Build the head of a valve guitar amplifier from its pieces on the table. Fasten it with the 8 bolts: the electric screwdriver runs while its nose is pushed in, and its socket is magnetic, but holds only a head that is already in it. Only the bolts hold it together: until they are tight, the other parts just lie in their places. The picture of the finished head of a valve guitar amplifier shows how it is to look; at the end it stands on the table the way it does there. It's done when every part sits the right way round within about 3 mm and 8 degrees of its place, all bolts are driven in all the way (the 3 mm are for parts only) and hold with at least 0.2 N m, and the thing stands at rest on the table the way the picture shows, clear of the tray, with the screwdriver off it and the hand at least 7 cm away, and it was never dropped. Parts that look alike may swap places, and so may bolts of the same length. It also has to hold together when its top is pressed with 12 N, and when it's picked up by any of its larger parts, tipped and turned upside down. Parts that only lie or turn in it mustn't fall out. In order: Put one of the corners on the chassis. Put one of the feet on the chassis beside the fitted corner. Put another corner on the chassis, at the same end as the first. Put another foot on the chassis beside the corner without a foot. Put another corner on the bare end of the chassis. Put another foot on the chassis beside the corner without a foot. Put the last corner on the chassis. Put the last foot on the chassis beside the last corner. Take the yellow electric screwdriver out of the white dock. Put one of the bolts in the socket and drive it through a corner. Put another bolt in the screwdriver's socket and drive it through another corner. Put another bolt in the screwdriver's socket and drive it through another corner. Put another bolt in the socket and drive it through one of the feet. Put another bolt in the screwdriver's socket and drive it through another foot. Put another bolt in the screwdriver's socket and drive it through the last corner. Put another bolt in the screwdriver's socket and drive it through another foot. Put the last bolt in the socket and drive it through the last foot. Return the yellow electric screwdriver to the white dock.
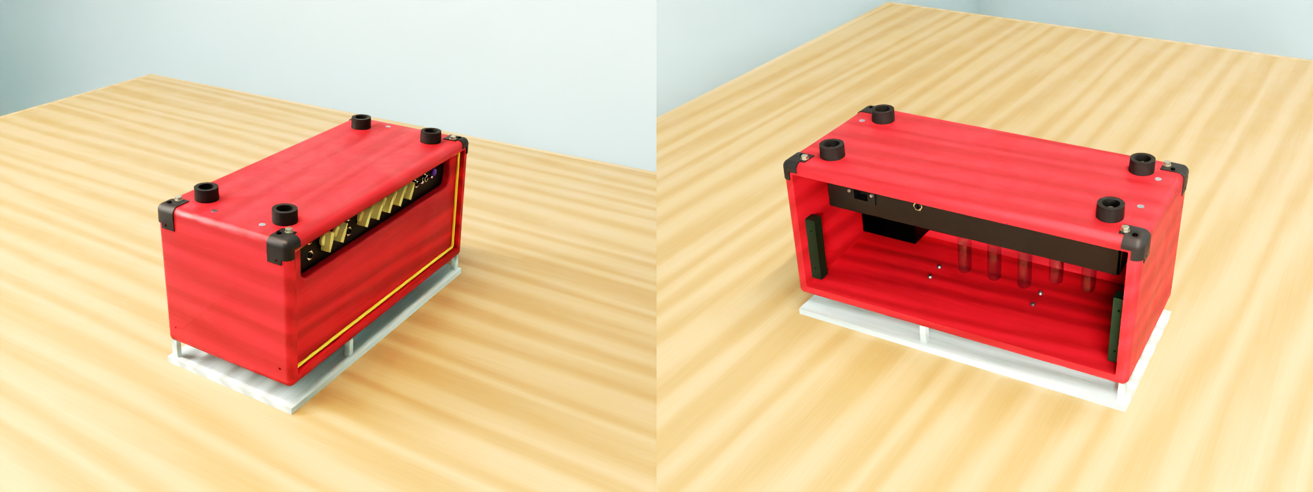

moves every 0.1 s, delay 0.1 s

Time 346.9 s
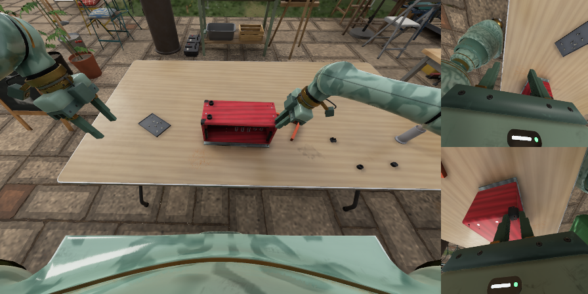C557 R558605349466593512489509401021e620543285 L422578323522597490507508599059e371543269 E500557

hold
hold
R500500500
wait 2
R499499501
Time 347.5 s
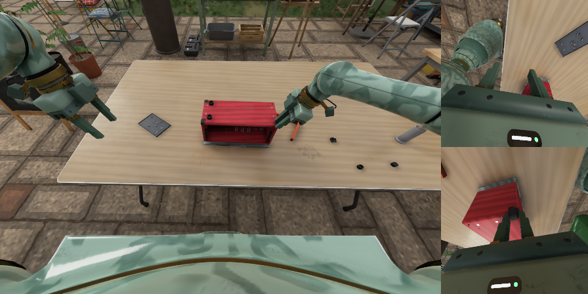C557 R558605349466593511489508401021e620543285 L422578323522597490507509599059e371543269 E500557

R498499501
R498499502
hold
R499500501
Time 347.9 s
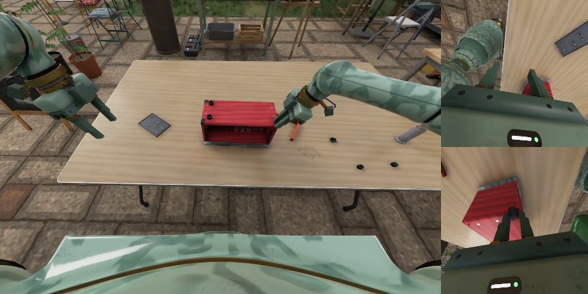C557 R557604349466593511489508401021e620543285 L422578323522597490507509599059e371543269 E500557

R499500500500500500514
R499500500500500500504
R500500500500500500497
hold
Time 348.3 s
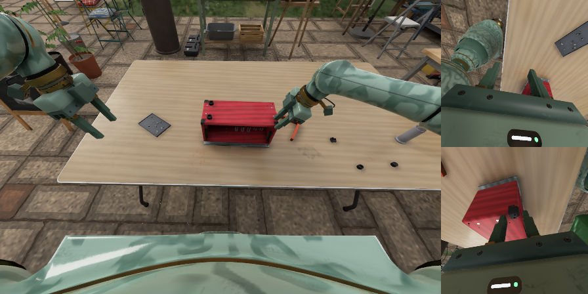C557 R557604350466593511489508401025e619543286 L422578323522597490507509599059e371543269 E500557

R500499500500500500497
hold
R500498500500500500497
R500497499
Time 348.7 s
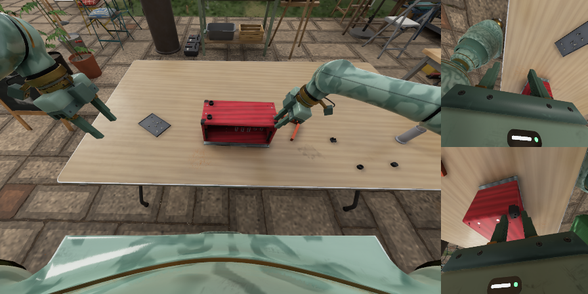C557 R557604350466593511489508401029e619543286 L422578323522597490507509599059e371543269 E500557

R501495498500500500517
R501491498
R502487499500500500522
R502484499
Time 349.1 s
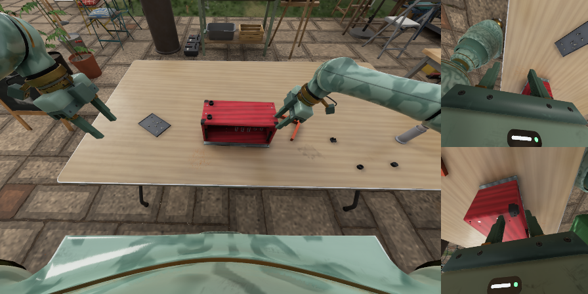C557 R557602349466593511489508401043e620542285 L422578323522597490507509599059e371543269 E500557

R502484499
R501490499
hold
hold
